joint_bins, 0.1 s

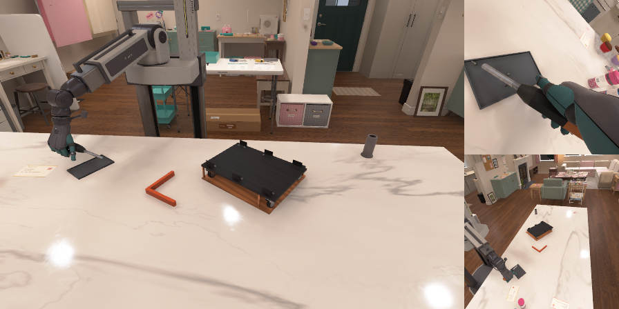R joints 23 72 63 1 -56 -18, 557 -202 28, -37 -3 -93, 93 -12 -36, 0, tips 65 96 79, 21 41 86, 5 33 78, -11 31 73, -28 39 72. Torso joints 685. Base. Camera 1411 545 573, -85 -8 -52, -9 100 -1

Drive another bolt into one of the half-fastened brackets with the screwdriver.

128 127 123 125 128 137 0 128 128 128 128 128 128 128 128 128 128 128 128 128 128 128 128 128 128 128
